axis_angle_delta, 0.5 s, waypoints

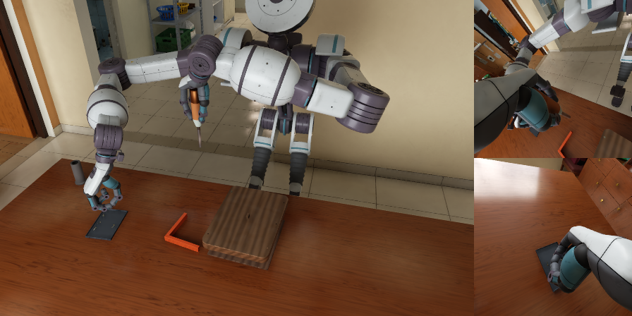R 694 -457 90, -12 29 -95, 70 -65 -29, 0, tips 24 49 133, 28 66 135, 9 55 83. L 521 -184 395, 5 4 -100, 57 82 6, 25, tips 21 -34 153, 33 -80 154, 9 -78 154. Base. Camera 1537 259 971, -79 -24 -56, -28 96 -2

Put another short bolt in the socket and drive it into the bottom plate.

right position: -3.5 6.3 3.7; rotation: 0.45 0.53 -0.71 41.3; thumb: 0.1 0.2 -0.2; index: 0.1 -0.2 -0.2; middle: 0.0 0.0 0.0
left position: 0.0 0.0 0.1; gripper: 0.9; thumb: 0.3 -2.3 -0.7; index: -0.2 1.5 -0.5; middle: 0.0 0.8 -0.3
base: 0.0 0.0 0.0
